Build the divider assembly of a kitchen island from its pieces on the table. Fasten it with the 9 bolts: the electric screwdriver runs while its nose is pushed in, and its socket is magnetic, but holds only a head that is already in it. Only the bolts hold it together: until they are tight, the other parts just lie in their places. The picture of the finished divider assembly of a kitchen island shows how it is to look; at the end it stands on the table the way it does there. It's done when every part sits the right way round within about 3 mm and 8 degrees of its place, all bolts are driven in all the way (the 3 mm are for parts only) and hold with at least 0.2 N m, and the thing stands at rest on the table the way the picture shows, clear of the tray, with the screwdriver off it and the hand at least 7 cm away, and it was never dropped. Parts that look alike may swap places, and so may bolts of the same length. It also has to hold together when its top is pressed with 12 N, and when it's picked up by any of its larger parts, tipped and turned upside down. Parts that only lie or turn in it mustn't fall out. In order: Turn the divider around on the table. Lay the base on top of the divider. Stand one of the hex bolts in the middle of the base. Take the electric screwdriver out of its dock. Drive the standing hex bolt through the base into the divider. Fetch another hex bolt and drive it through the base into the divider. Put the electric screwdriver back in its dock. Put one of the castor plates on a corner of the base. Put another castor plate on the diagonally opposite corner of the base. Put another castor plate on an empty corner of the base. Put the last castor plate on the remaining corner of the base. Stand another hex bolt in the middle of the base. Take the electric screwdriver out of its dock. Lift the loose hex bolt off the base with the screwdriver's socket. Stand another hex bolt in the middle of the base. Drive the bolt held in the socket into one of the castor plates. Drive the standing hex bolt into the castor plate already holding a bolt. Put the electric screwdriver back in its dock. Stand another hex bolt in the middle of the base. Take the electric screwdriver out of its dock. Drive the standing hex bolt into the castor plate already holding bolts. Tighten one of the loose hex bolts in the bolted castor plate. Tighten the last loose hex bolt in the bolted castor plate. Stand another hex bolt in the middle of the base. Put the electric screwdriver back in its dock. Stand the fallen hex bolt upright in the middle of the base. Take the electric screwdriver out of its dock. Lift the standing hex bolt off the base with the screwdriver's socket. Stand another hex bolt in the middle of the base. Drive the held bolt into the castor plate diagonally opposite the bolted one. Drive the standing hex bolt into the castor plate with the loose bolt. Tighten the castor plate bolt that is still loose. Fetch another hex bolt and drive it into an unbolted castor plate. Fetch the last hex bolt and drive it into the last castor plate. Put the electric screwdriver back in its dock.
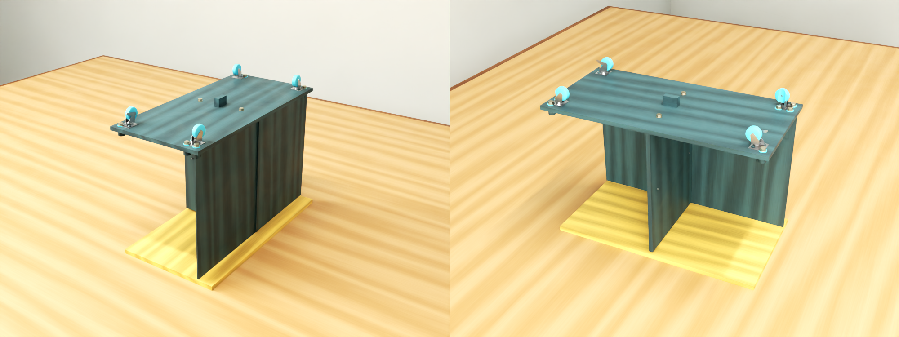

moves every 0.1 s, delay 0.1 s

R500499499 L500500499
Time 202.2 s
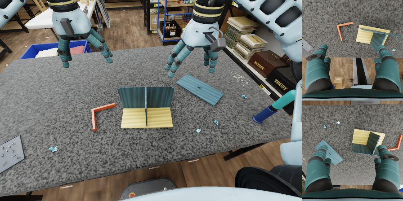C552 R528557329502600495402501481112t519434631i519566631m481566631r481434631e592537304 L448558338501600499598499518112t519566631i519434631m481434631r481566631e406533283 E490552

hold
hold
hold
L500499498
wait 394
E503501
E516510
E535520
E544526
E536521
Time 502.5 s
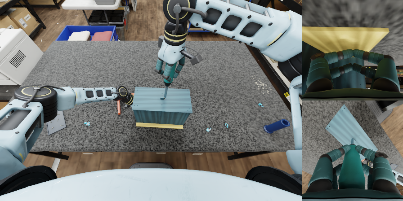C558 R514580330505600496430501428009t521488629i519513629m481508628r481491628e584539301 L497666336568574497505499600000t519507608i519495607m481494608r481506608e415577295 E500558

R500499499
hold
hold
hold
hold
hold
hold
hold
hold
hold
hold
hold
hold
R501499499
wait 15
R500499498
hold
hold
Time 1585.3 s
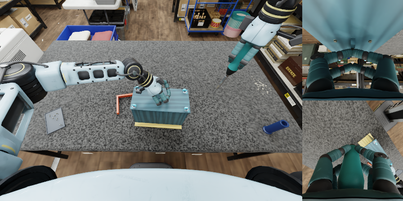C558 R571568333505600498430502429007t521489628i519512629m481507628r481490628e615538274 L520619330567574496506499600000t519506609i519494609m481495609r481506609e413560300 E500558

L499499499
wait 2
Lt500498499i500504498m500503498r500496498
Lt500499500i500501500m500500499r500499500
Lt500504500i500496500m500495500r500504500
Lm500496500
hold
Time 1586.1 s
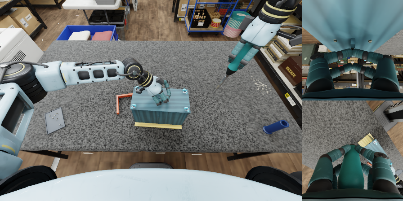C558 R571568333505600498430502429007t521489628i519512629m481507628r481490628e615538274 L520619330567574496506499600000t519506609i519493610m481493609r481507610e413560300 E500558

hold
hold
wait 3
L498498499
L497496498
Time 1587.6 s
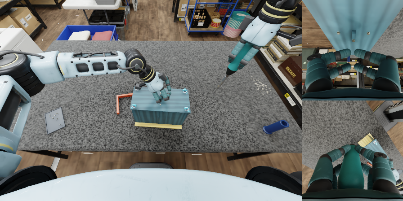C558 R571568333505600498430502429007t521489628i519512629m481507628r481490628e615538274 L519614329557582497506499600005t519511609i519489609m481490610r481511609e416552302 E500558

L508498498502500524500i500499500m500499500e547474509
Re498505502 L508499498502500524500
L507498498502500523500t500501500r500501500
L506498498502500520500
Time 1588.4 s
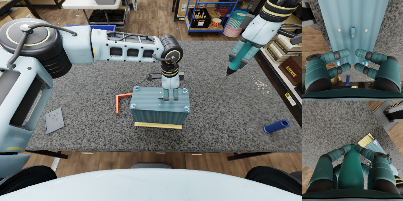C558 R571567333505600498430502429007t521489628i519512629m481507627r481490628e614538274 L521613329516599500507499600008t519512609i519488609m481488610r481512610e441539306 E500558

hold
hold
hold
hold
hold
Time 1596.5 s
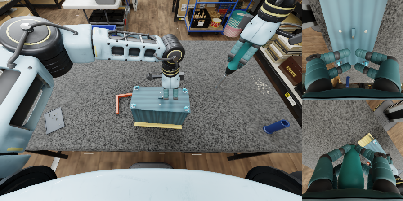C558 R569567333505600498430502429007t521489628i519512629m481507627r481490628e614537275 L520612329514599500507499600008t519512609i519488609m481488610r481512610e441538306 E500558

R441499496 L452471502
R432499497 L445468503
R429499497 L442468504
R428500497 L441473503
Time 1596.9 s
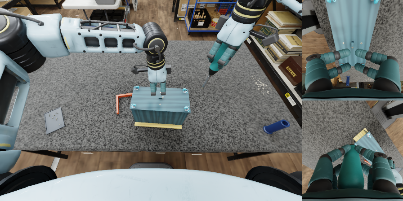C558 R551568332505600498430502429006t521489628i519512629m481507627r481490628e608536283 L506604330515599501507498600008t519512609i519488609m481488610r481512610e429534304 E500558

R432502497m500474481r500528481 L440479501
R439506498t496520489m500476483 L439487501499500499500
R447510498m500477483 L437495501499500498500
R454514498 L436505502499500497500
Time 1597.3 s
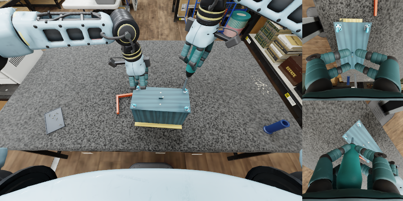C558 R531569332506600498430502429007t522489628i519512629m481504626r481491627e596534293 L487597332516599501506498600008t519512609i519488609m481488610r481512610e412532298 E500558

R459517497500501501500 L436513503499500497500
R465517497 L438519504499500497500
R472515497 L442521505499500497500
R483510497 L452518504e473511477
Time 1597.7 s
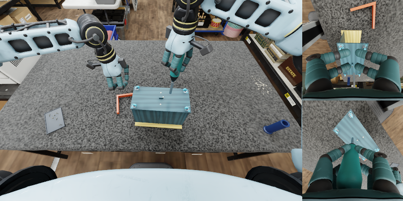C558 R518575332505600497429502430007t522489628i519512629m481504626r481492627e587535299 L468601333520598500507499600008t519512609i519488609m481488610r481512610e397536289 E500558

L465514502500500499500
R498501498 L480507500
L491503499
L497500499500500500500
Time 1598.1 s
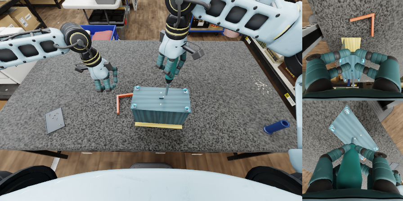C558 R515577331505600498429502430007t522489628i519512629m481504626r481492627e585536300 L457605334522598500507499600008t519512609i519488609m481488610r481512610e389539283 E500558

hold
hold
hold
hold
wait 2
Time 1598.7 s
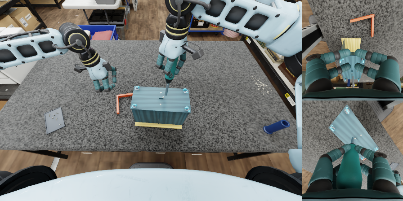C558 R515577331505600498429502430007t522489628i519512629m481504626r481492627e584536300 L456606334522598499507499600008t519512609i519488609m481488610r481512610e389539282 E500558

hold
hold
L501500498
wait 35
R497499496501500499500
R492500492
R490503491502499499500e493496502
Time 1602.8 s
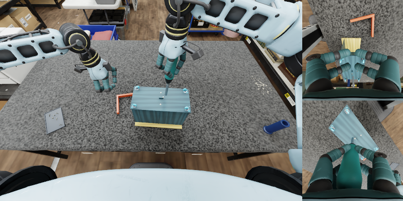C558 R514577331505600498429502430007t522489628i519512629m481504626r481492627e584536300 L456606334522598499507499600008t519512609i519488609m481488610r481512610e389539282 E500558

R492505493 L500499499
R496505495
R499503497
hold
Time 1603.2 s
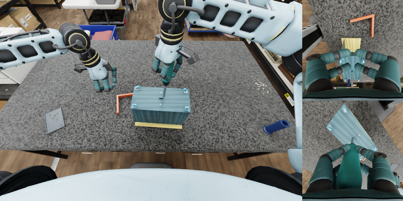C558 R512579329506600499430504429007t522489628i519512629m481504626r481492627e583535301 L456606334522598499507499600008t519512609i519488609m481488610r481512610e389539282 E500558

hold
hold
hold
hold
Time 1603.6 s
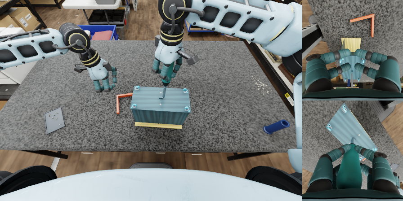C558 R512579329506600499430504429007t522489628i519512629m481504626r481492627e583535301 L456606334522598499507499600008t519512609i519488609m481488610r481512610e389539282 E500558

hold
hold
hold
hold
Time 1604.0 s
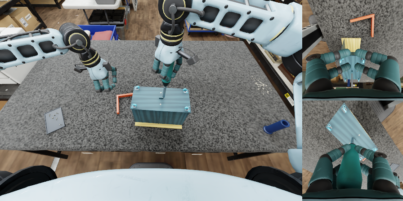C558 R512579329506600499430504429007t522489628i519512629m481504626r481492627e583535301 L456606334522598499507499600008t519512609i519488609m481488610r481512610e389539282 E500558

hold
hold
hold
hold
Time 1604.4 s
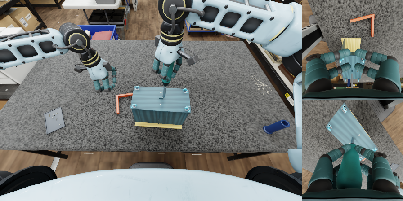C558 R512579329506600499430504429007t522489628i519512629m481504626r481492627e583535301 L456606334522598499507499600008t519512609i519488609m481488610r481512610e389539282 E500558

hold
hold
R500500499
R500501499
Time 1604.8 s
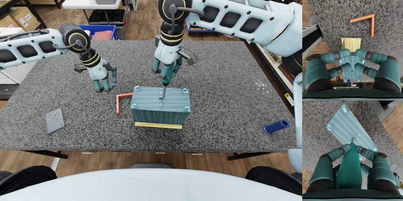C558 R512579329506600499430504429007t522489628i519512629m481504626r481492627e583535301 L456606334522598499507499600008t519512609i519488609m481488610r481512610e389539282 E500558

R500502498
hold
hold
hold
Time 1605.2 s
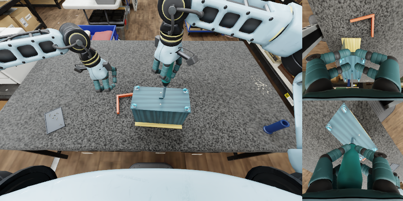C558 R512580329506600500430504429007t522489628i519512629m481504626r481492627e583535301 L456606334522598500507499600008t519512609i519488609m481488610r481512610e389539283 E500558

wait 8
R501499499
R501498499
hold
R500499498
hold
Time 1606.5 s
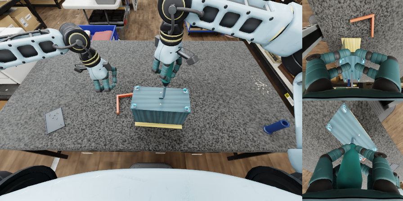C558 R512579329506600499430504429007t522489628i519512629m481504626r481492627e583535301 L456606334522598499507499600008t519512609i519488609m481488610r481512610e389539282 E500558

hold
R500499498
hold
hold
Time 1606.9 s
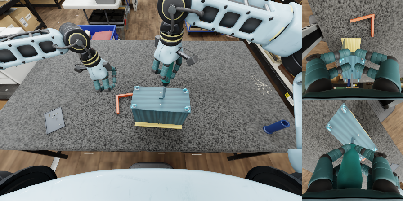C558 R511579329506600499430504429007t522489628i519512629m481504626r481492627e583535301 L456606334522598499507499600008t519512609i519488609m481488610r481512610e389539282 E500558

hold
hold
hold
hold
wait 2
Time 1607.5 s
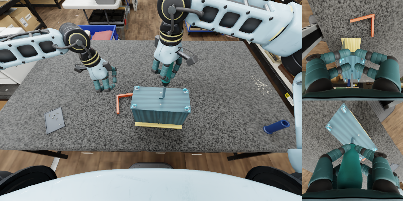C558 R511579329506600499430504429007t522489628i519512629m481504626r481492627e582535301 L456606334522598499507499600008t519512609i519488609m481488610r481512610e389539282 E500558

hold
hold
hold
hold
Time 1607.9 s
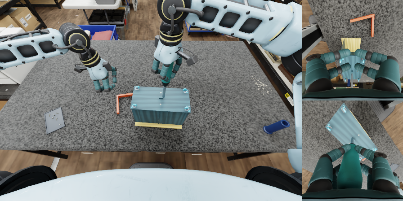C558 R511579329506600499430504429007t522489628i519512629m481504626r481492627e582535301 L456606334522598499507499600008t519512609i519488609m481488610r481512610e389539282 E500558

R500499499
hold
hold
R500499498
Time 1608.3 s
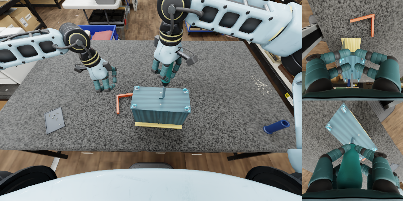C558 R511579329506600499430504429007t522489628i519512629m481504626r481492627e582535301 L456606334522598499507499600008t519512609i519488609m481488610r481512610e389539282 E500558

hold
hold
hold
hold
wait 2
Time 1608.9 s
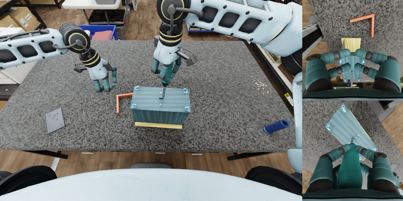C558 R511579329506600499430504429007t522489628i519512629m481504626r481492627e582535301 L456606334522598499507499600008t519512609i519488609m481488610r481512610e389539282 E500558

hold
hold
hold
hold
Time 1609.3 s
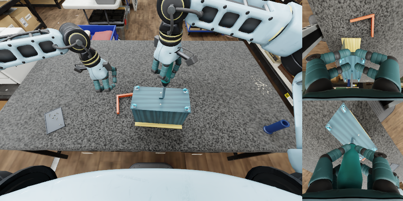C558 R511579329506600499430504429007t522489628i519512629m481504626r481492627e582535301 L456606334522598499507499600008t519512609i519488609m481488610r481512610e389539282 E500558

hold
hold
R500499499
hold
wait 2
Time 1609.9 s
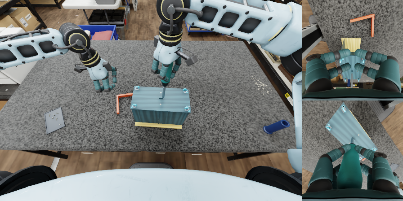C558 R511579329506600499430504429007t522489628i519512629m481504626r481492627e582535301 L456606334522598499507499600008t519512609i519488609m481488610r481512610e389539282 E500558

hold
R501499499
hold
hold
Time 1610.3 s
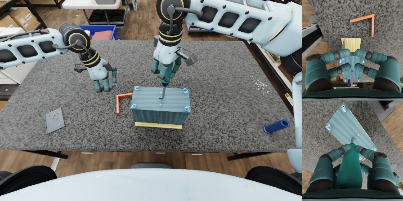C558 R511579329506600499430504429007t522489628i519512629m481504626r481492627e582535301 L456606334522598499507499600008t519512609i519488609m481488610r481512610e389539282 E500558

hold
hold
hold
hold
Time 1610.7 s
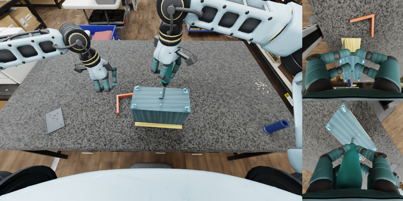C558 R511579329506600499430504429007t522489628i519512629m481504626r481492627e582535301 L456606334522598499507499600008t519512609i519488609m481488610r481512610e389539282 E500558

hold
hold
hold
hold
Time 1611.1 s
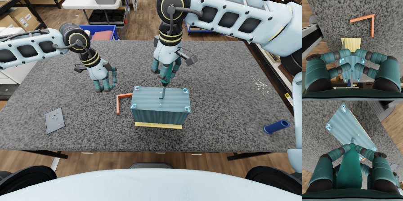C558 R511579329506600499430504429007t522489628i519512629m481504626r481492627e582535301 L456606334522598499507499600008t519512609i519488609m481488610r481512610e389539282 E500558

hold
hold
hold
hold
hold
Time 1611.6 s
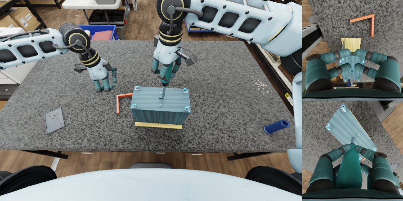C558 R511579329506600499430504429007t522489628i519512629m481504626r481492627e582535301 L456606334522598499507499600008t519512609i519488609m481488610r481512610e389539282 E500558

hold
hold
hold
hold
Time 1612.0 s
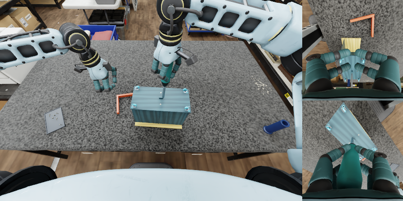C558 R511579329506600499430504429007t522489628i519512629m481504626r481492627e582535301 L456606334522598499507499600008t519512609i519488609m481488610r481512610e389539282 E500558

hold
hold
hold
hold
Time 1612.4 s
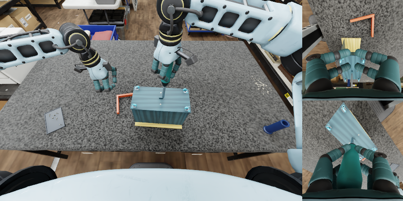C558 R511579329506600499430504429007t522489628i519512629m481504626r481492627e582535301 L456606334522598499507499600008t519512609i519488609m481488610r481512610e389539282 E500558

hold
hold
hold
hold
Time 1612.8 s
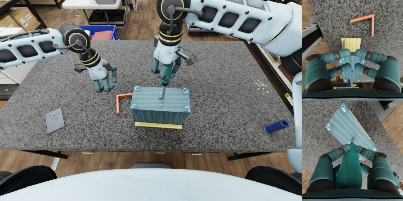C558 R511579329506600499430504429007t522489628i519512629m481504626r481492627e582535301 L456606334522598499507499600008t519512609i519488609m481488610r481512610e389539282 E500558

hold
hold
hold
hold
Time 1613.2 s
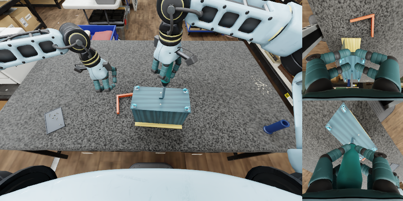C558 R511579329506600499430504429007t522489628i519512629m481504626r481492627e582535301 L456606334522598499507499600008t519512609i519488609m481488610r481512610e389539282 E500558

hold
hold
hold
hold
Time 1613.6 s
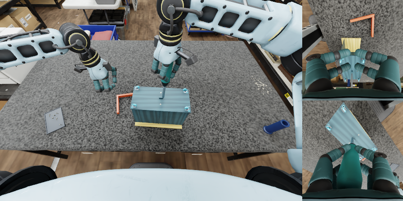C558 R511579329506600499430504429007t522489628i519512629m481504626r481492627e582535301 L456606334522598499507499600008t519512609i519488609m481488610r481512610e389539282 E500558

hold
hold
hold
hold
hold
